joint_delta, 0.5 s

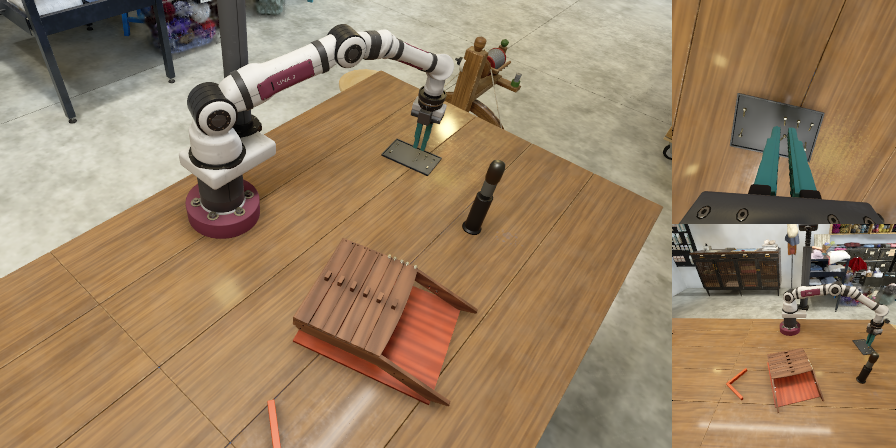R joints -68 67 47 -17 73 120, 207 530 46, -2 7 -100, 96 28 0, 10. Camera 682 -484 829, -41 56 -72, 75 65 8

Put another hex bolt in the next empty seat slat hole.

R494545432488529505500
